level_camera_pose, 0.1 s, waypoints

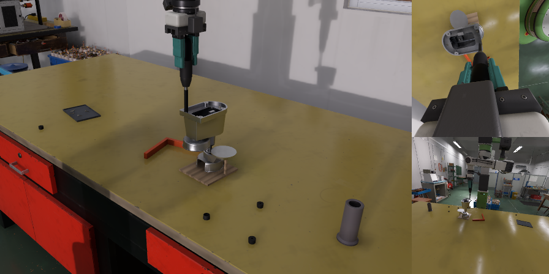R -47 253 992, 0 100 1, -72 0 -70, 33. Base. Camera 1346, 1 43 90, 100 -2 0
R488563498500600501428500430033 B500500500

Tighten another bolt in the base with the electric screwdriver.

R488564498500600501428500430000 B500499500
